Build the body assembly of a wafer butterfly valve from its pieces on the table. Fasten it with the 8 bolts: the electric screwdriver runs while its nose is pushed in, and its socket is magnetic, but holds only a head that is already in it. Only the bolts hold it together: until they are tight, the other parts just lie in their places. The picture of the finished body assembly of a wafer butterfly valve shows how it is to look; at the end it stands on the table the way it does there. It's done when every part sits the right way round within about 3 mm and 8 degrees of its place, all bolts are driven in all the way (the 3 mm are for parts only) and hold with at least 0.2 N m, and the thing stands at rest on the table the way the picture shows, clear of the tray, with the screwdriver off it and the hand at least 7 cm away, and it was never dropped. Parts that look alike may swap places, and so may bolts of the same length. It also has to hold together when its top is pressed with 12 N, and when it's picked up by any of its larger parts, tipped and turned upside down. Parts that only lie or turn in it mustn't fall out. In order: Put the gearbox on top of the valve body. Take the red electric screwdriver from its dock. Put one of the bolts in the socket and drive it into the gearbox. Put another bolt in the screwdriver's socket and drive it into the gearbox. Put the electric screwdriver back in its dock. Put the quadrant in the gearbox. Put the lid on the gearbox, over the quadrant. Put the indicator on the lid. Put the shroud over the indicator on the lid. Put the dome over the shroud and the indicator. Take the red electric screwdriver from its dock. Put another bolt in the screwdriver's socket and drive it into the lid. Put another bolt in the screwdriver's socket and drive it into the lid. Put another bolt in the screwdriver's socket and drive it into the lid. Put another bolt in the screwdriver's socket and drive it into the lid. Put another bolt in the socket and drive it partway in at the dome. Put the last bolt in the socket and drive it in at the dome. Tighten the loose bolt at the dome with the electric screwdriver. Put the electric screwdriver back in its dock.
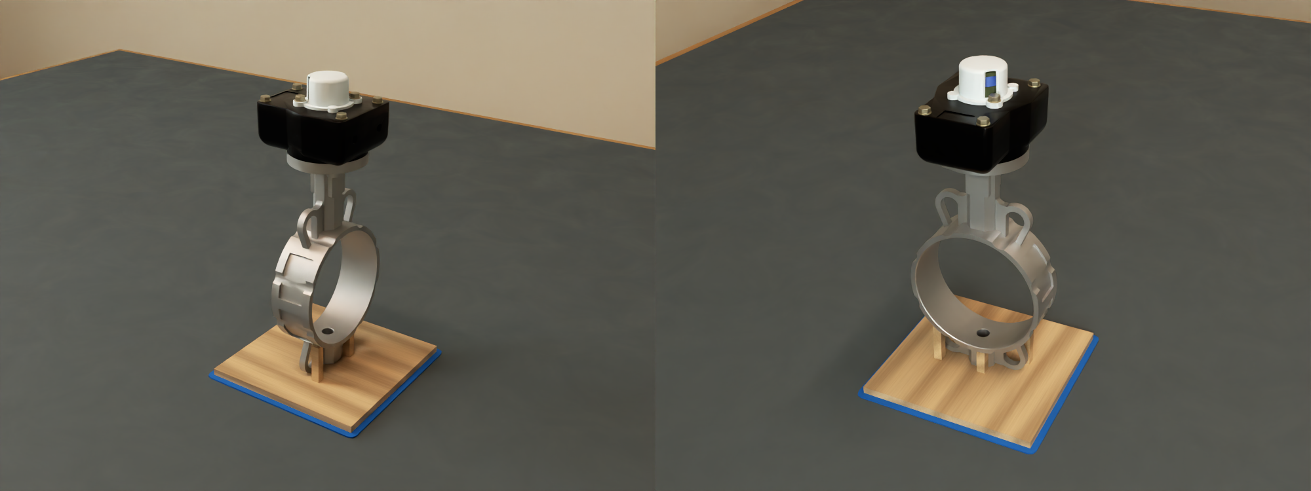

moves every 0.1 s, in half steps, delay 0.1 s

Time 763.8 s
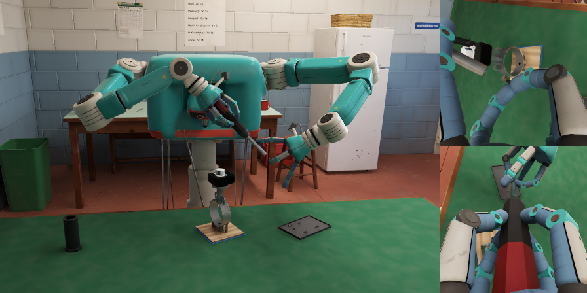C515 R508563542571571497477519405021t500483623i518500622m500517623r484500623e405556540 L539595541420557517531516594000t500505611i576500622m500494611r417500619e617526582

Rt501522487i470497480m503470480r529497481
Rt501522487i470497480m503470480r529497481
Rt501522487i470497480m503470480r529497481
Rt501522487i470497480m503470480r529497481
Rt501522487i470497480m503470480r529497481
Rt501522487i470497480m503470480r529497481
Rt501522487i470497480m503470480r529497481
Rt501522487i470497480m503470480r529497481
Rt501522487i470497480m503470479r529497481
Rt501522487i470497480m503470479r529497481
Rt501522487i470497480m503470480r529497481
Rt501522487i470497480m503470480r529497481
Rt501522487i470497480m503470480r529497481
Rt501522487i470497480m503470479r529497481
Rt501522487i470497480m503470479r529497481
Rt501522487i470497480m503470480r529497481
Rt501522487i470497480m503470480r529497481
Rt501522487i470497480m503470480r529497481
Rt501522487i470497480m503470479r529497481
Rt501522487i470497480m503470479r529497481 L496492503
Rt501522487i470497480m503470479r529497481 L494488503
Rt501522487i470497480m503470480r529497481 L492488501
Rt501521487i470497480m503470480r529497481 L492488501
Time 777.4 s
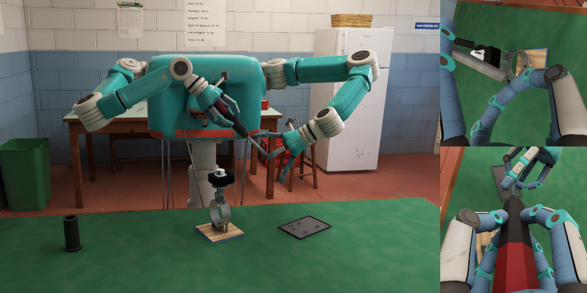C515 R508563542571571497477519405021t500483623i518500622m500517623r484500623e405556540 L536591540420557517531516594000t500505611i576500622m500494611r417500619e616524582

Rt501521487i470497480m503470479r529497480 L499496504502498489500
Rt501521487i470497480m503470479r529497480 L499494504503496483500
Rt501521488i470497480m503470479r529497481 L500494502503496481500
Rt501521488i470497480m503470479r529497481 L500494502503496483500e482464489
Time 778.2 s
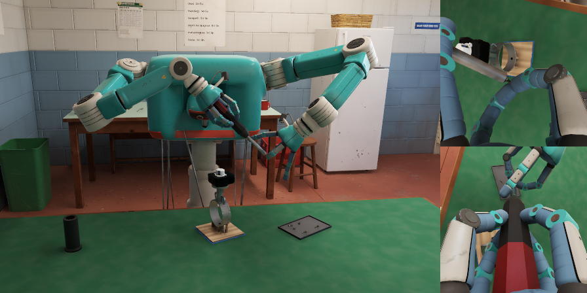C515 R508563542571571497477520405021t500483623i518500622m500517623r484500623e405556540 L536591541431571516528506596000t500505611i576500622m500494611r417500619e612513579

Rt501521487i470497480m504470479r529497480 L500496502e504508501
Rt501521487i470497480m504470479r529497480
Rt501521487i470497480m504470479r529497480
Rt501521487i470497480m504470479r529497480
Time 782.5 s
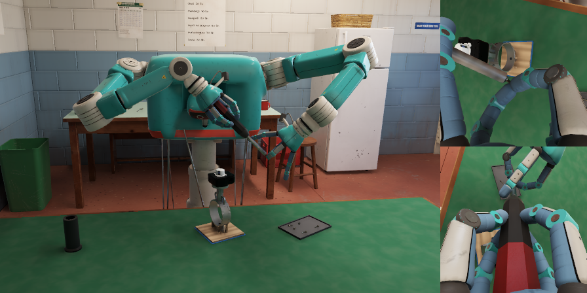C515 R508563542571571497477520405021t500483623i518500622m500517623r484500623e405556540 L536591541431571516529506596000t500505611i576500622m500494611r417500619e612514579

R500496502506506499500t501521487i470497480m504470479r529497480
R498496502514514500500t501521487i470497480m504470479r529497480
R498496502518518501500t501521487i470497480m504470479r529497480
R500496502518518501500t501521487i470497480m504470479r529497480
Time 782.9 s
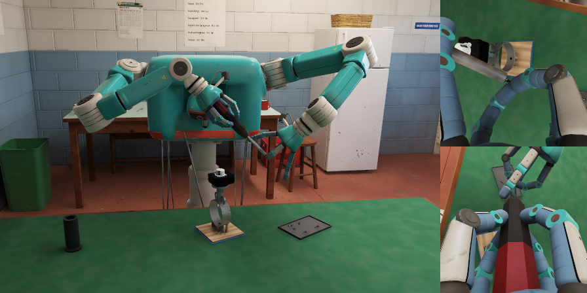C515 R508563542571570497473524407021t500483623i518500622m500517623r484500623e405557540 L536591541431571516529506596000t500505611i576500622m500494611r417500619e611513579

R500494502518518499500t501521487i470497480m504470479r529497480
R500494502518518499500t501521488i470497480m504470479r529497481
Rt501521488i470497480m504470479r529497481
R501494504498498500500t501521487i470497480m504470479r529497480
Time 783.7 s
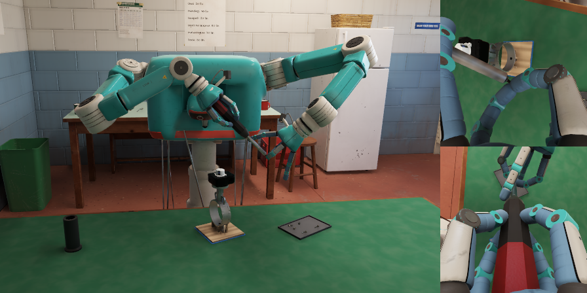C515 R508562542570571498461536415021t500483623i518500622m500517623r484500623e406558540 L536591541431571516529506596000t500505611i576500622m500494611r417500619e611513579

Rt501521488i470497480m504470479r529497481
Rt501521488i470497480m504470479r529497481
Rt501521487i470497480m504470479r529497480
Rt501521487i470497480m504470479r529497480
Rt501521487i470497480m504470479r529497480
Rt501521487i470497480m504470479r529497480
Rt501521488i470497480m504470479r529497481
Rt501521488i470497480m504470479r529497481
Rt501521488i470497480m504470479r529497480
Rt501521488i470497480m504470479r529497480
Rt501521487i470497480m504470479r529497480
Rt501521487i470497480m504470479r529497480
Rt501521487i470497480m504470479r529497480
Rt501521487i470497480m504470479r529497480
Rt501521488i470497480m504470479r529497481
Rt501521488i470497480m504470479r529497480
Rt501521488i470497480m504470479r529497480
Rt501521488i470497480m504470479r529497480
Rt501521487i470497480m504470479r529497480
Rt501521487i470497480m504470479r529497480
Rt501521487i470497480m504470479r529497480
Rt501521487i470497480m504470479r529497480
Rt501521488i470497480m504470479r529497481
Rt501521488i470497480m504470479r529497480
Rt501521488i470497480m504470479r529497480
Rt501521488i470497480m504470479r529497480
Rt501521487i470497480m504470479r529497480
Rt501521487i470497480m504470479r529497480
Rt501521487i470497480m504470479r529497480
Rt501521487i470497480m504470479r529497480
Rt501521488i470497480m504470479r529497481
Rt501521488i470497480m504470479r529497480
Rt501521488i470497480m504470479r529497480
Rt501521488i470497480m504470479r529497480
Rt501521487i470497480m504470479r529497480 Lt500494496
Rt501521487i470497480m504470479r529497480 L498494502m500513488
Rt501521487i470497480m504470479r529497480 Lt500495497m500512489e495492497
Rt501521487i470497480m504470479r529497480 L499494504
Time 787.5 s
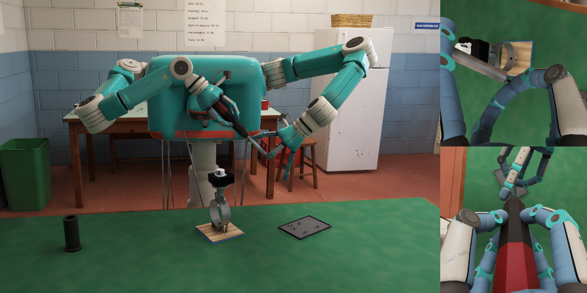C515 R508563542570571497461535415021t500483623i518500623m500517623r484500623e406558540 L536591541431571516529506596000t500505611i576500622m500496609r417500619e611513579

Rt501521487i470497480m504470479r529497480 L501498504t500494495m500508494e493490497
Rt501522487i470497480m504470479r529497480 Lt500496496i504500498m500505496r496500497
Rt501521488i470497480m504470480r529497481 Lt500502499i512500493m500499500r490500493
Rt501521488i470497480m504470480r529497481 Lt500507501i516500490m500494501r491500493
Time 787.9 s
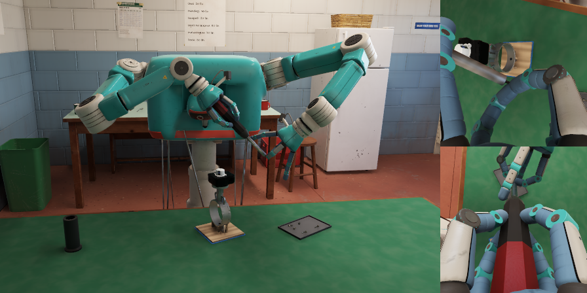C515 R508563542570571497461535415021t500483623i518500622m500517623r484500623e407558540 L536591541431571516529506596000t500504610i576500622m500496610r417500619e610511578

Rt501521488i470497480m504470480r529497481 Lt500507501i512500492m500493501
Rt501522487i470497480m504470480r529497481 Li510500492m500494502
R498494502t501522487i470497480m504470480r529497481 Li507500495r496500497
Rt501522487i470497480m504470480r529497481 Li506500496
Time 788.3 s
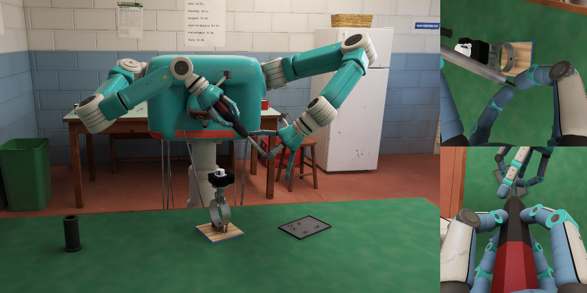C515 R508563542570571497461535415021t500483623i518500622m500517623r484500623e407558540 L536591541431571516529506596007t500511611i590500613m500490610r411500615e610511578

Rt501522487i470497480m504470480r529497481 Li503500498m500499500
Rt501522487i470497480m504470480r529497481 Lr497500497
Rt501522487i470497480m504470480r529497481 Lr497500497
Rt501522487i470497480m504470480r529497481 Lr497500497
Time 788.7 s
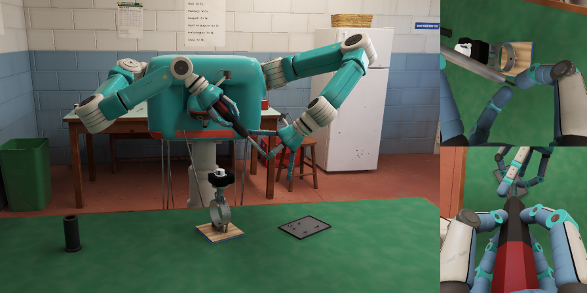C515 R508562542570571497461535415021t500483623i518500622m500517623r484500623e406558540 L536591541431571516529506596009t500511611i596500609m500489611r408500612e610511578

Rt501522487i470497480m504470480r529497481 L500498502i501500499r495500496
Rt501522487i470497480m504470480r529497481 L502500502
Rt501522487i470497480m504470480r529496481 L506500501
Rt501522487i470497480m504470480r529496481 L506500501
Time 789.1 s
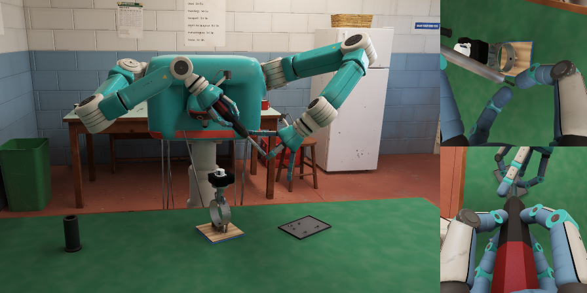C515 R508562542570571497461535415021t500483623i518500622m500517623r484500623e406558540 L536591541431571516529506596009t500511611i595500609m500489611r407500611e610511578

Rt501522487i470497480m504470480r529496481 L506502501
Rt501522487i470497480m504470480r529496481
Rt501522487i470497480m504470480r529496481
Rt501522487i470497480m504470480r529496481
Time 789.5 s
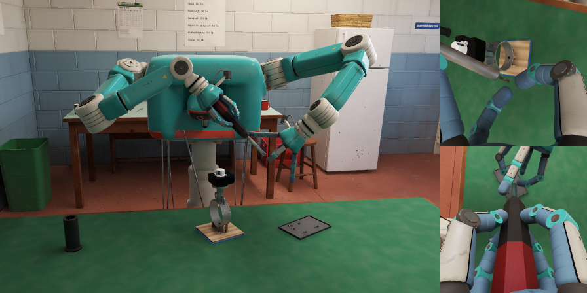C515 R508562542570571497461535415021t500483623i518500622m500517623r484500623e406558540 L538592541431571516529506596009t500511611i595500610m500489611r404500609e611512579

Rt501522487i470497480m504470480r529496481
Rt501522487i470497480m504470480r529496481
Rt501522487i470497480m504470480r529496481
Rt501522487i470497480m504470480r529496481
Rt501522487i470497480m504470480r529496481
Rt501522487i470496480m504470480r529496481
Rt501522487i470496480m504470480r529496481
Rt501522487i470496480m504470480r529496481
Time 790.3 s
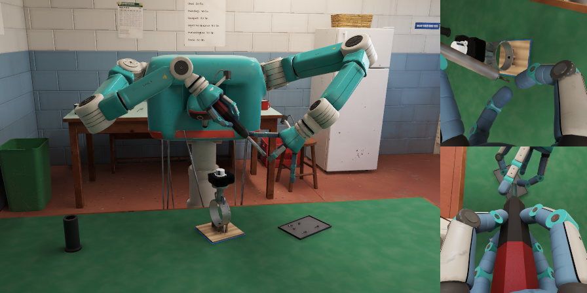C515 R508562542570571497461535415021t500483623i518500622m500517623r484500623e406558540 L538592541431571516529506596009t500511611i595500610m500489611r404500609e611512579

Rt501522487i470496480m504470480r529496481
Rt501522487i470496480m504470480r529496481
Rt501522487i470496480m504470480r529496481
Rt501522487i470496480m504470480r529496481
Rt501522487i469496480m504471480r529496481
Rt501522487i469496480m504471480r529496481
Rt501522487i470496480m504471480r529496481
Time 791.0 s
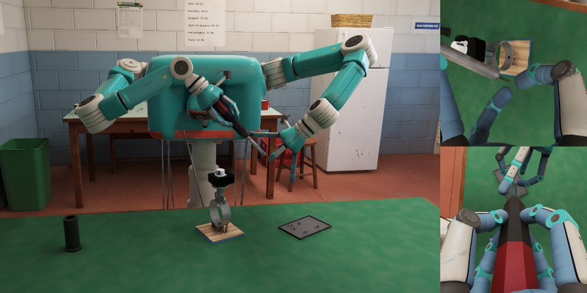C515 R508562542570571497461535415021t500483623i518500623m500517623r484500623e406558540 L538592541431571516529506596009t500511611i595500610m500489611r404500609e611512579

Rt501522487i469496480m504470480r529496481
Rt501522487i469496480m504470480r529496481
Rt501522487i469496480m504471480r529496481
Rt501522487i469496480m504471480r529496481
Rt501522487i469496480m504471480r529496481
Rt501522487i469496480m504471480r529496481
Rt501522487i469496480m504471480r529496481
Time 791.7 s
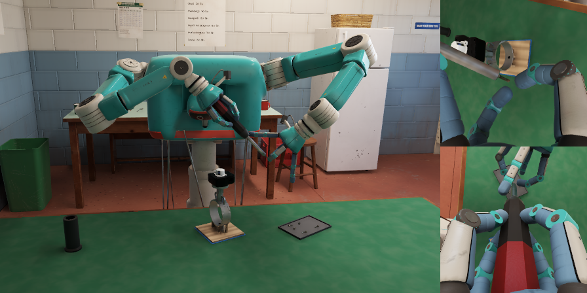C515 R508562542570571497461535415021t500483623i518500623m500517623r484500623e406558540 L538592541431571516529506596009t500511611i595500610m500489611r404500609e611512579

Rt501522487i469496480m504471480r529496481
Rt501522487i469496480m504471480r529496481
Rt501522487i469496480m504471480r529496481
Rt501522487i469496480m504471480r529496481
Rt501522487i469496480m504471480r529496481
Rt501522486i469496479m504471480r529496480
Rt501522486i469496479m504471480r529496480
Rt501522487i469496480m504471480r529496481
Rt501521487i470496480m504471480r529496481
Rt501521487i469496479m504471480r529496480
Rt501521487i469496479m504471480r529496480
Rt501522487i469496480m504471480r529496481
Rt501522487i470496480m504471480r529496481
Rt501522487i469496480m504471480r529496481
Rt501521487i469496479m504471480r529496480
Rt501521487i469496479m504471480r529496480
Rt501521487i469496479m504471480r529496480
Rt501522487i470496480m504471480r528496481
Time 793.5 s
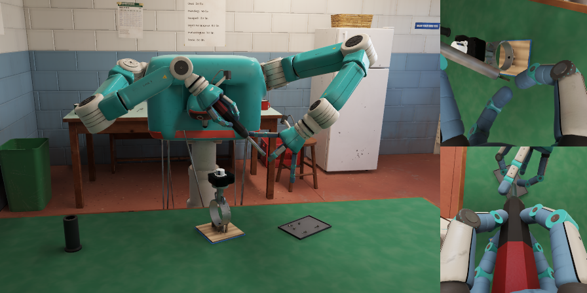C515 R508562542570571497461535415021t500483623i518500623m500517623r484500623e406558540 L538592541431571516529506596009t500511611i595500610m500489611r404500609e611512579

Rt501522487i470496480m504471480r528496481
Rt501522487i469496479m504471480r529496480
Rt501521487i469496479m504471480r529496480
Rt501521487i469496479m504471480r529496480
Rt501521487i469496480m504471480r528496481
Rt501522487i469496480m504471480r528496481
Rt501522487i469496479m504471480r529496480
Rt501522487i469496479m504471480r529496480
Rt501521487i469496479m504471480r529496480
Rt501521487i470496479m504471480r528496480
Rt501521487i470496480m504471480r528496481
Rt501522487i469496480m504471480r528496481
Rt501522487i469496479m504471480r528496481
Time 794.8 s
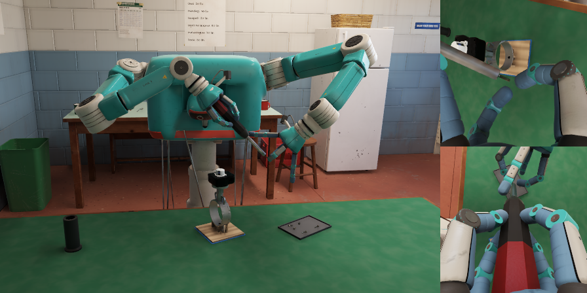C515 R508562542570571497461535415021t500483623i518500623m500517623r484500623e406558540 L538592541431571516529506596009t500511611i595500610m500489611r404500609e611512579

Rt501521487i469496479m504471480r528496480
Rt501521488i469496480m504471481r528496481
Rt501521487i470496480m504471480r528496481
Rt501522487i469496480m504471480r528496481
Rt501522487i469496479m504471480r528496481
R500492502501500506500t501521487i469496479m504471480r528496481 L511488502
R498486498501500518500t501521488i469496480m504471481r528496481 L527476503498502500500
R499480496501500528500t501521487i469496479m504471480r528496481 L535476502494512501500t500502500m500498500
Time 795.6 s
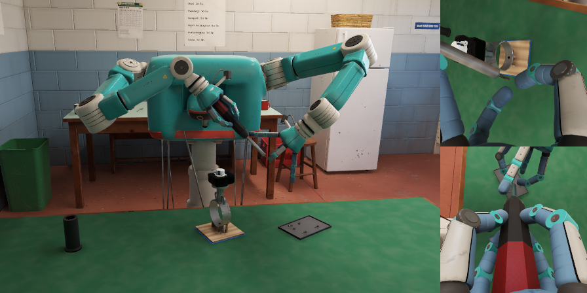C515 R508562542569572498461535415021t500483623i518500623m500517623r484500623e407557539 L538592541431571516529506596009t500511611i595500610m500489611r404500609e611512579

R499478496500500533500t501522487i469496479m504471480r528496481 L530492499490524502500
R497480496500500535500t501522487i469496479m504471480r528496481 L520508497488532500500
R495480497502500536500t501522487i469496479m504471480r528496481 L513516494486536500500
R496480499502500536500t501521487i469496479m504471480r528496481 L509520496484536501500
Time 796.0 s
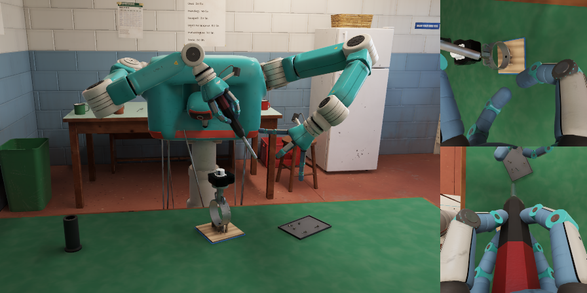C515 R507560540551586498454525415021t500483623i518500623m500517623r484500623e415544537 L545590540434572522542512590013t500513611i595500610m500487611r404500609e612513580

R498480498500500535500t501521487i469496479m504471480r528496481 L508520499484536503500
R498478498500500535500t501521487i469496480m504471480r528496481 L508518497486536500500
R498480498502500534500t501522487i470496480m504471480r528496481e548442508 L508518497486536500500
R499484496502500534500t501522487i469496480m504471480r528496481e544436510 L509518496486536500500
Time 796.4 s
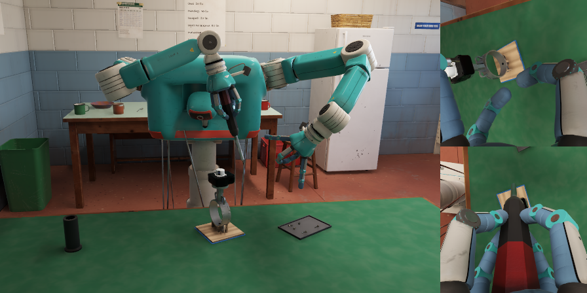C515 R506557539526597499448513415021t500483623i518500623m500517623r484500623e425532537 L547595539440574531565522573013t500513611i595500610m500487611r404500609e610517576

R499490496500500535500t501521487i469496479m504471480r528496481e541436515 L509518496484534501500e487516482
R500504498501500526500t501521487i469496479m504471480r528496481e531452515 L508518497484534501500
R498518500500500514500t501521487i470496480m504471480r528496481 L509518496486536500500
R498514500t501522487i470496480m504471480r528496481 L507514493486536502500
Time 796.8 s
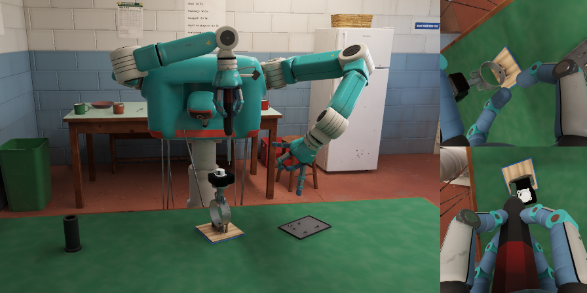C515 R505557538502600500447502415021t500483623i518500623m500517623r484500623e434521539 L549601538448577537581530551013t500513611i595500610m500487611r404500609e607520572

Rt501522487i470496480m504471480r528496481 L507520495486534502500
Rt501521487i469496479m504471480r528496481 L508522497484534501500
Rt501521487i469496479m504471480r528496481 L509522494484536501500
Rt501521487i470496480m504471480r528496481 L508524497486536500500
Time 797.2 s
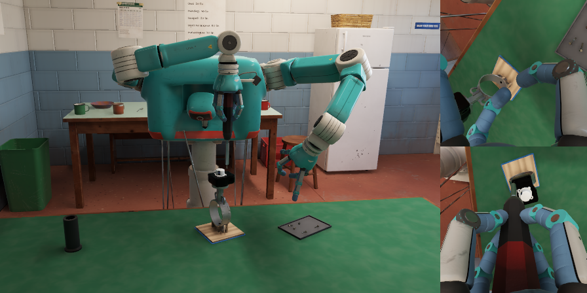C515 R505559538501600500447501415021t500483623i518500623m500517623r484500623e434521539 L551605536458581541590535525013t500513611i595500610m500487611r404500609e604523568

Rt501522487i470496480m504471480r528496481 L508522499486536500500
Rt501522487i470496480m504471480r528496481 L510520498484534501500
Rt501521487i469496479m504471480r528496481 L509520496484534501500
Rt501521487i469496479m504471480r528496481 L508522497484536501500
